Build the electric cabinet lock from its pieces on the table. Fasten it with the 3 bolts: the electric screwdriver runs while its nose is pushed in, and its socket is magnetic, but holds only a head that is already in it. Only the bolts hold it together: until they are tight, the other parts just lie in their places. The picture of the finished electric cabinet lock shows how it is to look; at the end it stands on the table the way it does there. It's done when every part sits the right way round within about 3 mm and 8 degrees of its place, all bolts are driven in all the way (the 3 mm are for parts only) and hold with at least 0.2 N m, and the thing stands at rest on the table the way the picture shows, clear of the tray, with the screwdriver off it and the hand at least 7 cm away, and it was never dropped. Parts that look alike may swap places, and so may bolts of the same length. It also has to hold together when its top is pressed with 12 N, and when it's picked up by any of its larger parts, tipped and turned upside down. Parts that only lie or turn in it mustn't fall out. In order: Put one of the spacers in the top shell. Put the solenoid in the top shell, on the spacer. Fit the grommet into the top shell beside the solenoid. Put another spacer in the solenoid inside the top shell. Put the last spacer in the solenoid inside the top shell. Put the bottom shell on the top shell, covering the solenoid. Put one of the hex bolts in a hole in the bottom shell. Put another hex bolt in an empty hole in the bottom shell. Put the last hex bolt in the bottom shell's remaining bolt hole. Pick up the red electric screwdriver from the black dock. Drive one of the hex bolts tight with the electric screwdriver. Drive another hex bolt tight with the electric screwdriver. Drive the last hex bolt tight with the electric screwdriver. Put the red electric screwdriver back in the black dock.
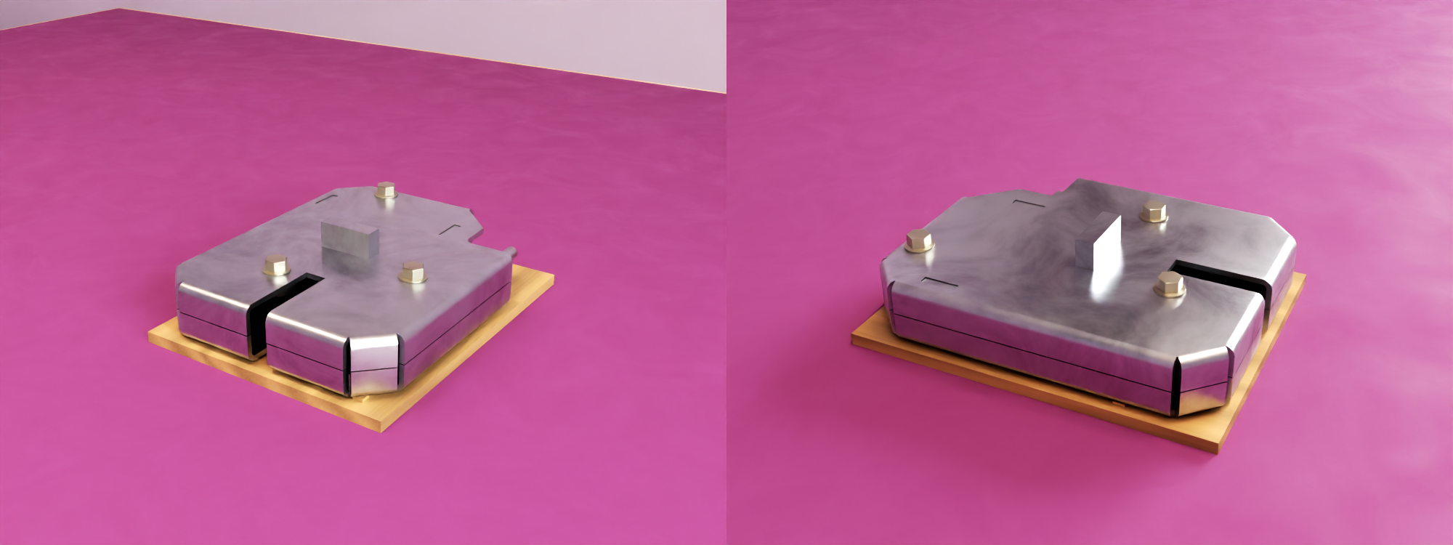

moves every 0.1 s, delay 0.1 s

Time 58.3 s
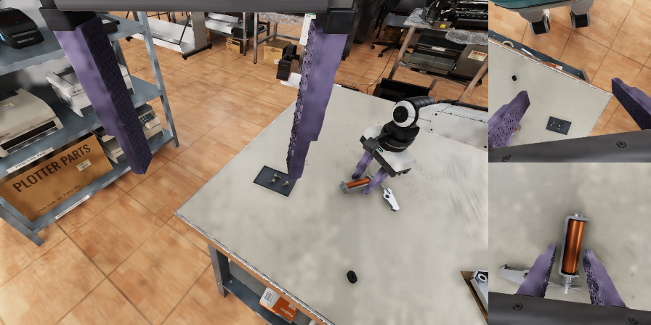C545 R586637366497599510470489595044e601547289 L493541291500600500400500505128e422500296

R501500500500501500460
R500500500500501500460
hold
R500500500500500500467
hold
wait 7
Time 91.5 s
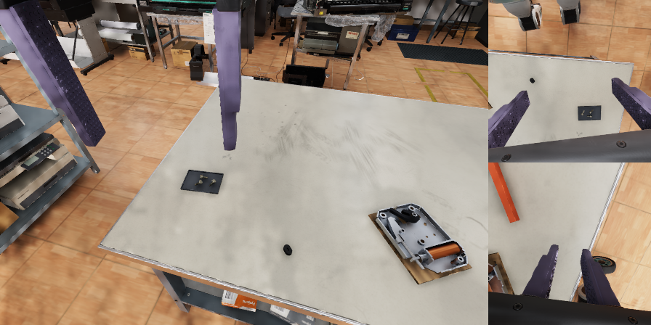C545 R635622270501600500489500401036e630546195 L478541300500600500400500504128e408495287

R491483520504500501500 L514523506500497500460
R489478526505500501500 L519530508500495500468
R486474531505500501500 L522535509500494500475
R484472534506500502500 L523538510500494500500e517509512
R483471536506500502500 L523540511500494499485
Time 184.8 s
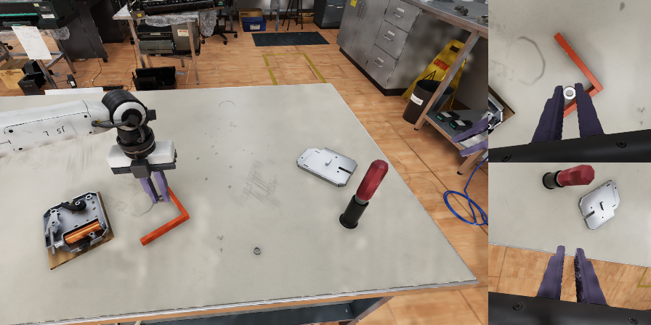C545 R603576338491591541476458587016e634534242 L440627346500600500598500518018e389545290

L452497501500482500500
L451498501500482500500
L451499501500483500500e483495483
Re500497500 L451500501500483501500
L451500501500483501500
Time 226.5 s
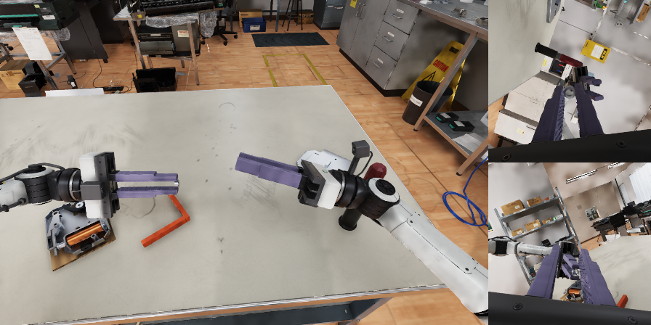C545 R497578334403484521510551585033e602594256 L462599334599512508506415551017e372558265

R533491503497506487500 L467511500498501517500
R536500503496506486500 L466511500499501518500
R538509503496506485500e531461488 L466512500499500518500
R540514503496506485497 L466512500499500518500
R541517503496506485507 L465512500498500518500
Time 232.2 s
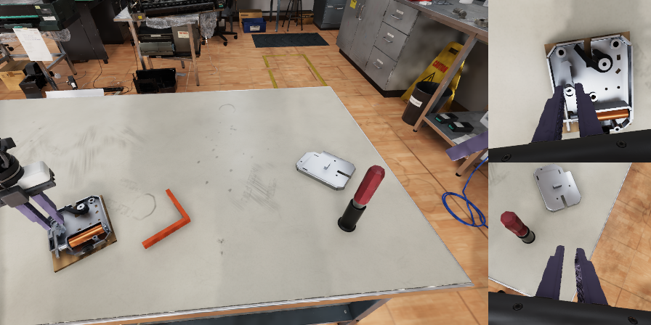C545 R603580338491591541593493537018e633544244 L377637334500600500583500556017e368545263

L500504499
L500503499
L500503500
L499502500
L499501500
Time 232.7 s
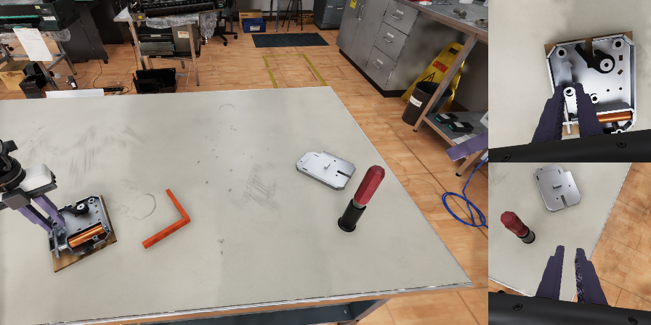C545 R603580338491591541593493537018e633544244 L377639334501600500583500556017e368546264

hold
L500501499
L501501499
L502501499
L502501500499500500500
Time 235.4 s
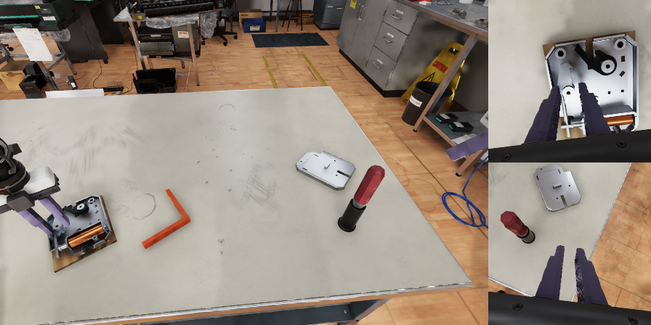C545 R603580338491591541593493537018e633544244 L377641334500600499583500556026e369546265

hold
hold
L499498500
L499496500
L500490500
L500485500
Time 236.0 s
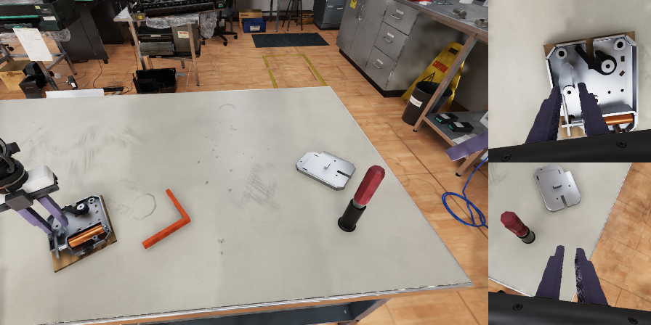C545 R603580338491591541593493537018e633544244 L377640334500600499583500556026e369546264

L500482500
L501482500
L500485500
L500489500
L500495499
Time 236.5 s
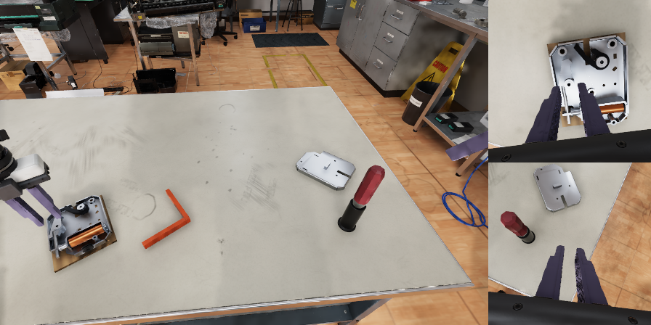C545 R603580338491591541593493537018e633544244 L377630334500600500583500556026e367543262

hold
hold
hold
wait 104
R499500501 L499500499 B500500504
R495500504500499500500 L495500495500499500500 B500500515
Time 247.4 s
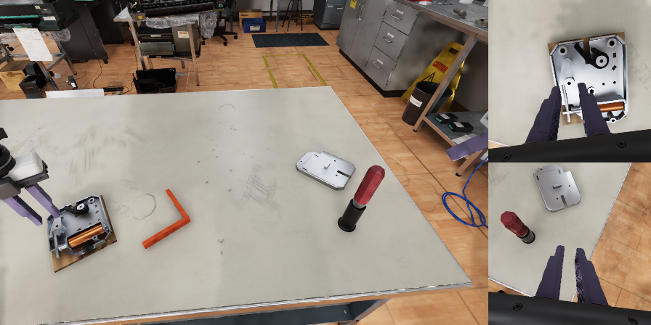C545 R602580338491591541593493537018e633544244 L377630333500600499583500556026e367543262

R487500511500497500500 L487500487500497500500 B500500529
R479500517500495499500 L480501480500495500500 B500500542
R475500519500495499500 L478501477500495499500 B500500553
R476500517500495500500 L480500477500495499500 B500500562
R479500514501496500500 L484500480500496500500 B500500568
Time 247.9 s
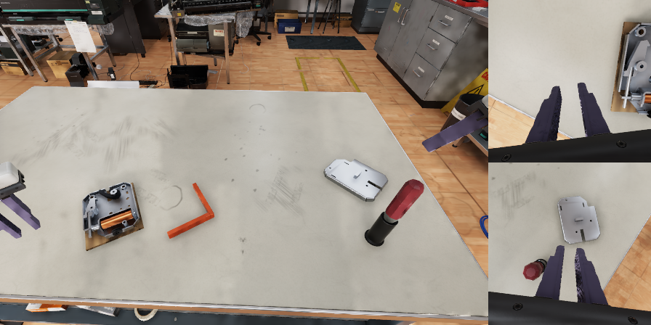C545 R593580345488591540590493544018e631547250 L368630324500600499578500562026e365542257

R484499510501497500500 L488500484500497500500 B500500570
R490500506 L493500490500498500500 B500500570
R497500503500499500500 B500500567
R503500499500500500500 L502500502 B500500560
R509500494501502500500 L507500508500501500500 B500500551
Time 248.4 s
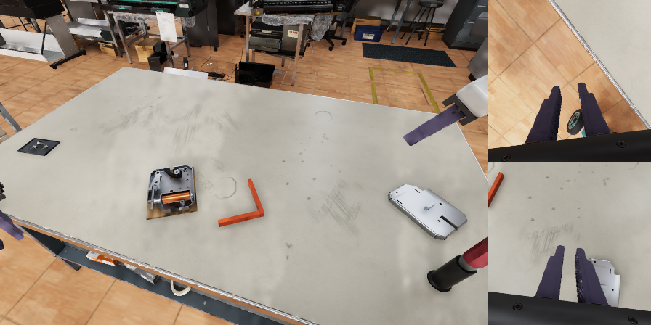C545 R588580349486591539588493547018e627548260 L364630319500600500576500565026e362541247

R515500490501503500500 L512499514500503500500 B500500540
R520500486500504500500 L516499519499505500500 B500500527
R523500483500505500500 L519500523499505500500 B500500513
R525500482500506500500 L522500525500505501500
R522500483500505501500 L520499521500505501500
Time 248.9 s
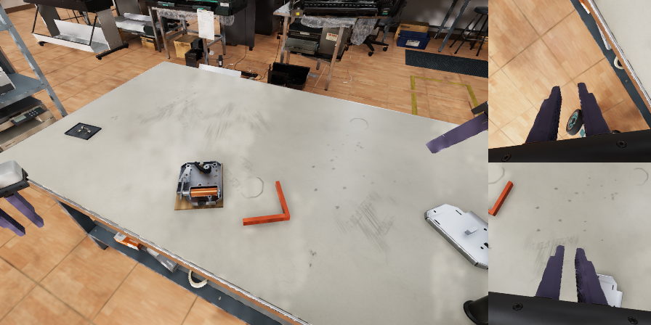C545 R597580342490591541591492541018e631547252 L372630328501600499580500560026e365543255

R514500488500503501500 L513499514500503500500
R506500494 L505500507
R502500498 L502501503501501500500
hold
hold
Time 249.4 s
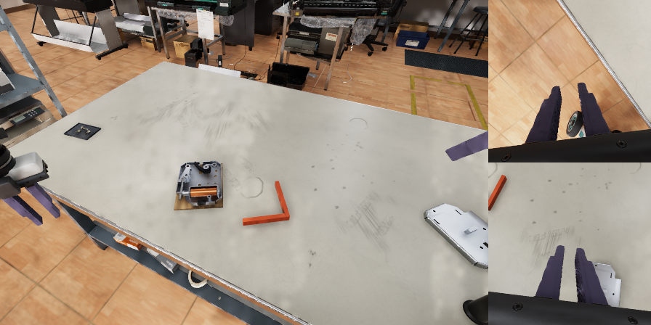C545 R603580338491591541593493537018e633545244 L378630334500600500583500556026e367544262

hold
hold
L500500500
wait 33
R500500500500500500504
R501501500500499500500 L501497501
R503503500500498499508 L503493502501500500500
R506505499499495497500 L507487503503500499500
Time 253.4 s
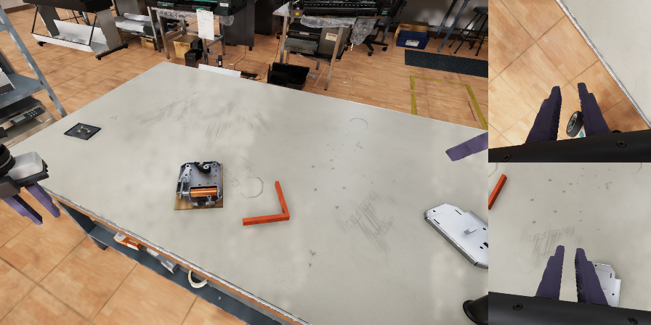C545 R603580338491591541592492538025e633545244 L378629334500600500583500556026e367544262

R509508499498492496505 L509481504505500498500
R512512498498489495500 L513474506506500498500
R515515497497487494504 L517467509507500498500
R517516498497485493500 L520462510508500497500
R517516499497484493504 L521460510509500497500
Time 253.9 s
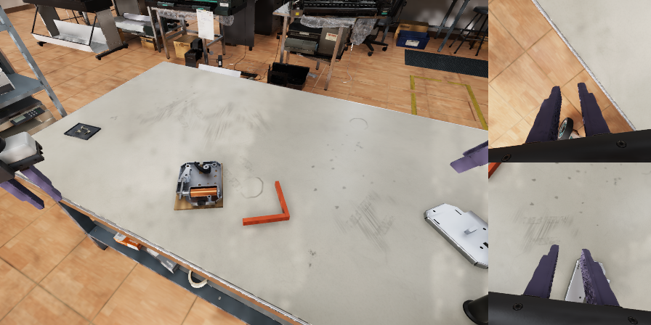C545 R609586337491593535582486556034e633545243 L385615337503599511583491556026e365541258

R518517498497484493500 L522459511509500497500
R518518498497484493504 L523458512510500496500
R518518498496483493500 L523459512510500496500
R518518498496483494504 L522461512509500497500
R518519498497483494500 L520467511508500497500
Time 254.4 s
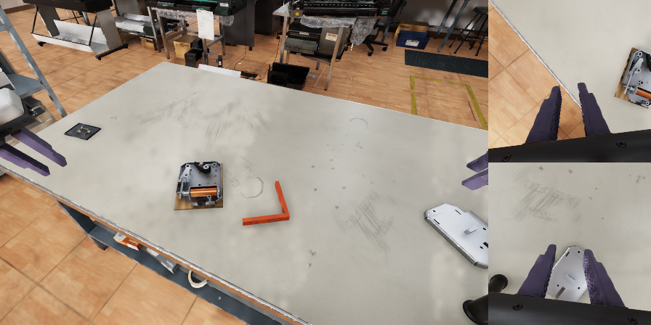C545 R620597336493596525555482582046e633548246 L399590344510594532581474552026e364537254

R518519498497483494500 L517473508507500497500
R518519498496483495500 L513480506505500498500
R518520498496483495500 L508488504504500499500
R518521498496483495500 L505494503
R519520497496483495500
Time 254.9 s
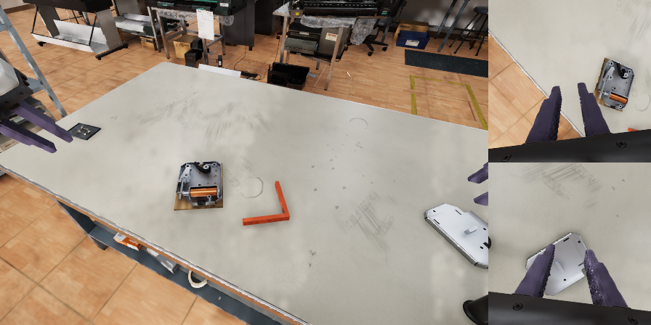C545 R630607335495598517526485595046e631550248 L405580347512591540580467550026e364536255

R518520498497483496500 L500500500
R519521498497483496500
R518521498496483496500
R518521499496483497500
R518522499496483497500
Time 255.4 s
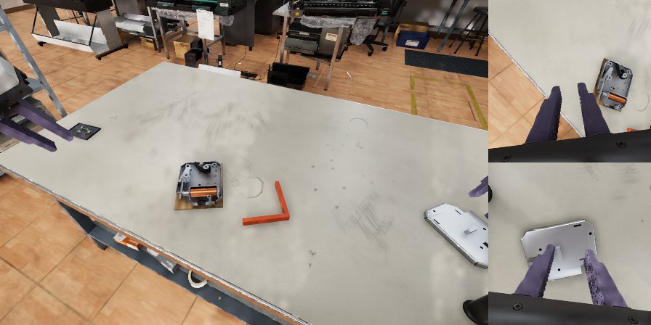C545 R641620333497600508489492599046e628554254 L405580347513591540580467549026e364536255

R517523498496484497500
R515523498496486498500
R513523499497488498500
R509520500498491499500
R505516499499495499500
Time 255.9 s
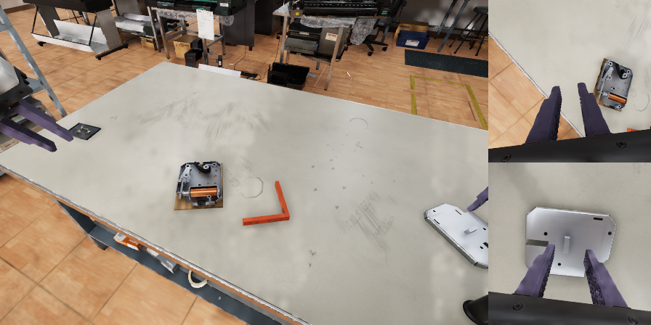C545 R648632332499600501466499594046e624557261 L405580347513591540580467549026e364536255

R503512500500497499500
R501509500
hold
R500501500
hold
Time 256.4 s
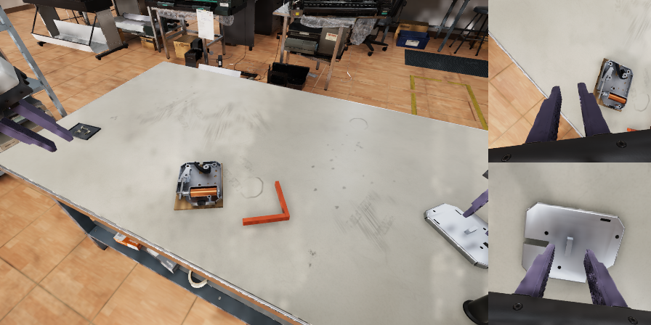C545 R649637332500600500462500592046e622559263 L405580347513591540580467549026e364536255

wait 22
R500501500500500500480
R500503499500501499500
R499506499
R499510498500501499500
R499513498500501499500
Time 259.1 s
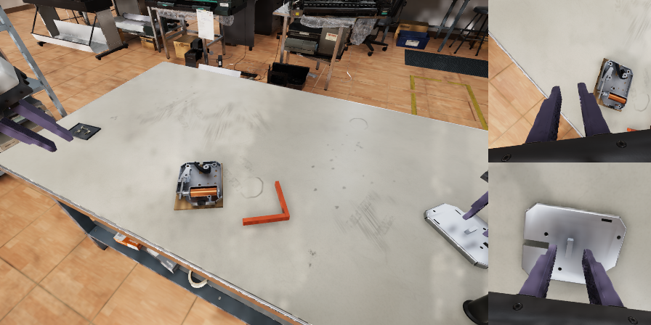C545 R649638332501600500463500593030e623559262 L405580347513591540580467549026e364536255

R500513499
R500512499
R499508500
R499504501
R500502500
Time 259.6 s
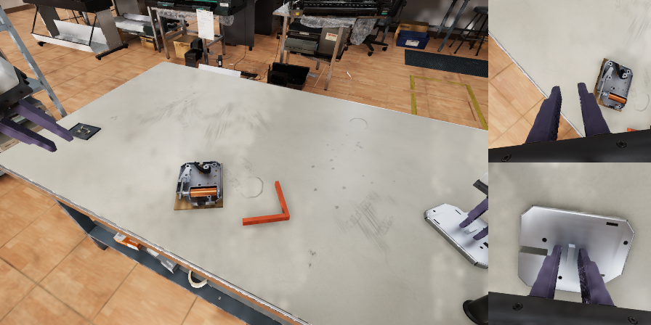C545 R649644331502600500463500593026e622562262 L405580347513591540580467549026e364536255

hold
R500501500500500500474
hold
hold
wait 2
R501501500500500500500
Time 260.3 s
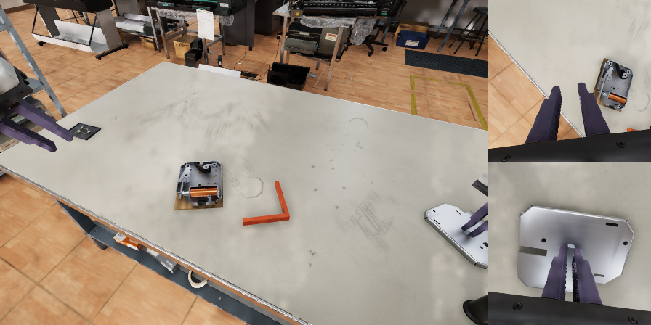C545 R649645331502600500464501593009e621562263 L405580347513591540580467549026e364536255

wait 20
R501500499
R501498499
R501495499
R501490500e503493499
R499485501
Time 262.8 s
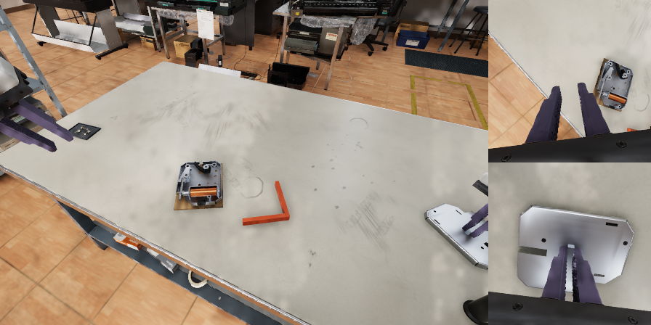C545 R649644331502600500464501593009e622561262 L405580347512591540580467549026e364536255

R496479500
R493476499
R487476499
R482478497
R478480496
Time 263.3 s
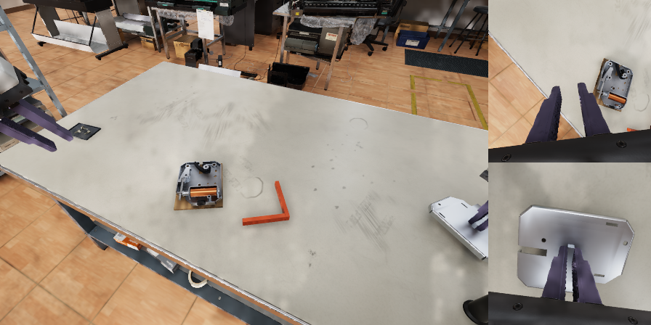C545 R644633331502600500464501593009e626557257 L405580347513591540580467549026e364536255

R477483496
R477487497
R480490497
R486492498
R491493499
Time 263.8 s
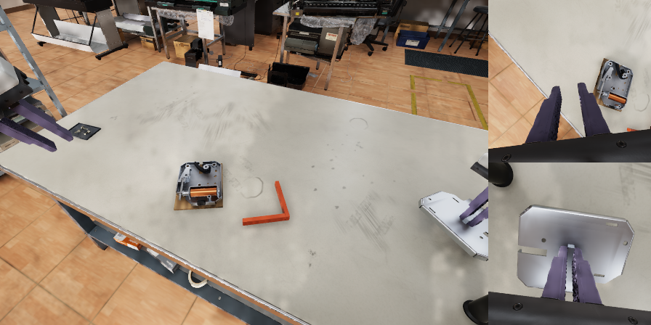C545 R634627329502600500464501593009e628555254 L405580347513591540580467549026e364536255

hold
hold
hold
hold
hold
R499498500 L499500499 B500500503
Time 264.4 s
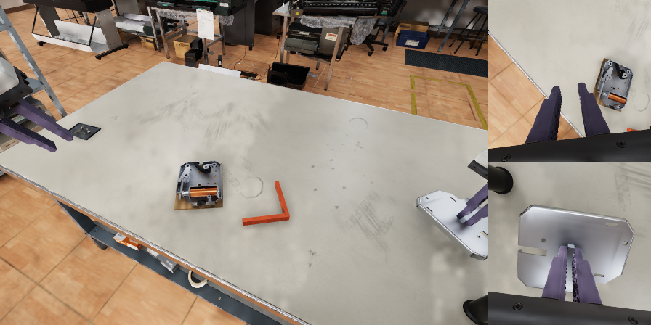C545 R631626329502600500464501593009e628555254 L405580347513591540580467549026e364536255

R496498503 L496500497 B500500510
R491498509500498500500 L490500493500498500500 B500500519
R487497514500497499500 L485500490500497500500 B500500527
R485497515500496499500 L484500488500497499500 B500500534
R485498515500496500500 L484500487500497499500 B500500542
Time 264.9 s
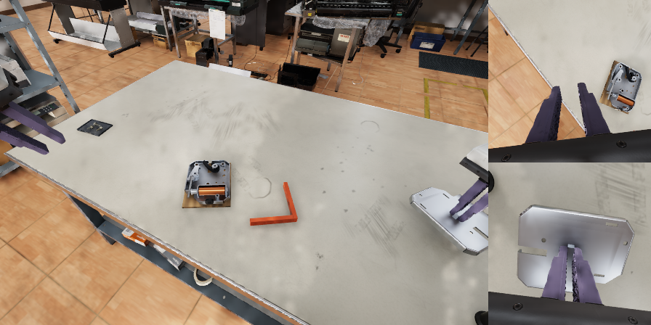C545 R628626332502600500461501592009e626556257 L401580345511591540579467551026e363537251

R486498515500497500500 L484500488500496500500 B500500549
R486497514500497500500 L485500488500497500500 B500500555
R486497513501497500500 L487500489500497500500 B500500561
R487498511501497499500e494498510 L488500489500497500500 B500500566
R488498510500497499500 L489500490500498500500 B500500571
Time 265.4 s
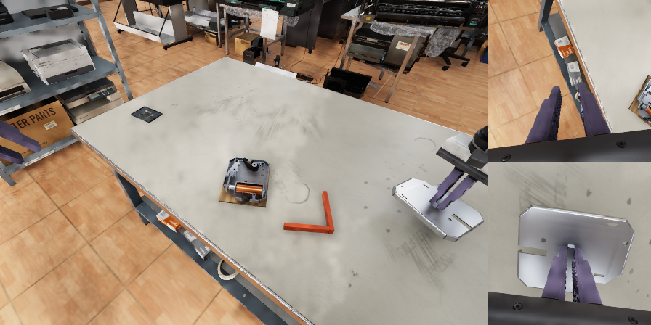C545 R620626340502600500455501590009e621558265 L393580338509591541576467556026e361537242

R490497509500498500500 L490500491500498500500 B500500574
R491497507 L492500493500498500500 B500500577
R493498505501499500500 L494500494 B500500579
R495498505 L495500495499499500500 B500500580
R497498503500499500500 L497500497 B500500580
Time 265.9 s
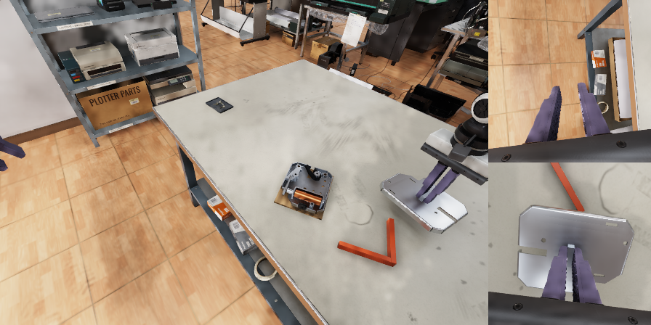C545 R615626345502600500452501588009e616558274 L388580334508591542574467559026e360537232

L498500499500499500500 B500500579
L500500499 B500500578
R502497498 L502500500 B500500576
R503497497 L503500503500501500500 B500500572
R505498495500501500500 L505500505500502500500 B500500568
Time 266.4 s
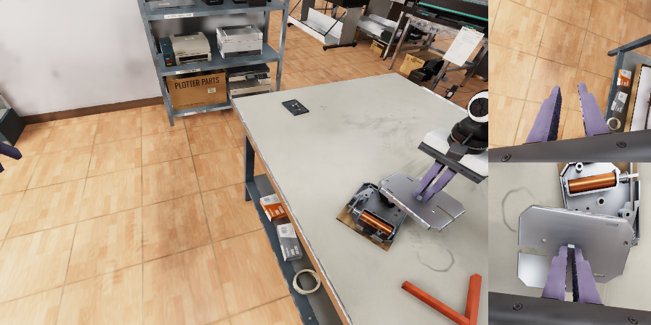C545 R615626346502600500451501587009e617558271 L388580333507591542573467560026e360537236

R507498493500502500500 L506500506500502500500 B500500563
R509498491501502500500 L507500506500502500500 B500500558
R510498490501503500500 L509500507500502500500 B500500552
R511498489500503500500 L511500509500502500500 B500500545
R513497488500503500500 L512500510500503500500 B500500538
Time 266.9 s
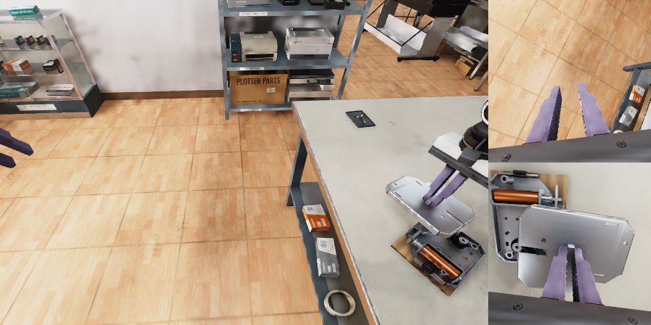C545 R619626341502600500455501589009e620557267 L392580337509591541575466557026e361537240

R513498487500503500500 L513500511500503501500 B500500530
R514498486500503500500 L514499511500503501500 B500500522
R515498485500503500500 L515500512500503500500 B500500514
R515498484500504500500 L516500512500504500500
R514498484500503500500 L515499511500504500500e504496515 B503500501
